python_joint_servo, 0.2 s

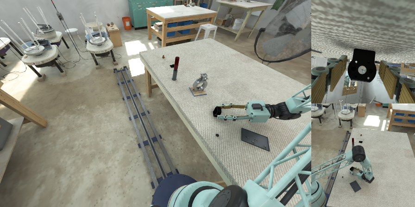R joints 39 56 111 50 78 10, 593 -132 41, 3 94 -34, -100 3 0, 75. Torso joints 10. Base. Head 12 50. Camera 56 226 675, 63 13 -77, 21 -98 0
arm.servo_j([0.682, 0.976, 1.939, 0.867, 1.363, 0.179])
arm.gripper.move(0.075)
torso.move(0.010)
base.move(0.000, 0.000, 0.000)
head.move(0.210, 0.874)

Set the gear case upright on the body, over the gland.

arm.servo_j([0.690, 0.961, 1.932, 0.856, 1.377, 0.194])
